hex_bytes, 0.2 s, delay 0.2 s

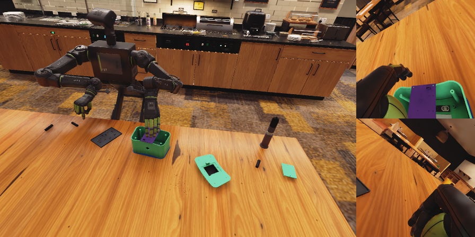R -531 674 893, -13 91 -40, -28 -42 -86, 0, tips 21 44 80, 17 48 124, 6 44 75, -10 40 67, -22 39 60. L -128 603 734, -10 100 -2, -19 1 98, 96, tips 15 21 118, 21 -115 117, 4 -118 117, -13 -122 112, -28 -118 91. Base. Camera 748, 3 59 80, 100 -5 0

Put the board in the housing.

800800800800800800FFF8008008008008008008008008008008008008008008007FB8018AF7E57C39D1000800800800800800800800800800800800800800800800800800800
